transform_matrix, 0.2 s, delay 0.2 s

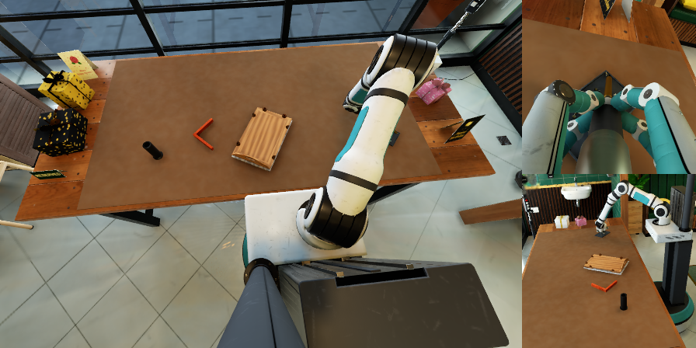R 509 -471 75, -15 -82 -55, -73 46 -50, 21, tips 0 -22 144, 17 -7 141, 10 13 141, -11 13 142, -20 -7 143. Base. Camera 0 179 836, 38 -4 -93, -10 -100 0
matrix: -0.667 -0.730 -0.149 0.509 -0.325 0.465 -0.824 -0.471 0.671 -0.501 -0.547 0.075; gripper: 0.021; thumb: 0.000 -0.022 0.144; index: 0.017 -0.007 0.141; middle: 0.010 0.013 0.141; ring: -0.011 0.013 0.142; little: -0.020 -0.007 0.143
base: 0.000 0.000 0.000

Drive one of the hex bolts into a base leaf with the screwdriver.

matrix: -0.491 -0.870 0.048 0.489 -0.462 0.213 -0.861 -0.464 0.739 -0.445 -0.506 0.070; gripper: 0.006; thumb: -0.003 -0.003 0.132; index: -0.006 -0.003 0.125; middle: -0.001 -0.002 0.128; ring: 0.001 -0.008 0.125; little: 0.009 -0.002 0.123
